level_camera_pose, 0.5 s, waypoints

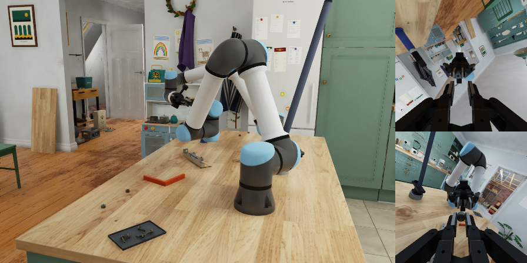R -69 225 1801, 40 1 -92, -79 -50 -35, 15. L -37 221 1707, -41 4 91, -80 -48 -35, 26. Camera 522, 0 21 98, 100 -1 0
R483556700540501408421450465015 L491555677459504591420452465026

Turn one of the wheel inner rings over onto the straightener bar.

R484556697539501408420450466000 L490556680460500592421450466026
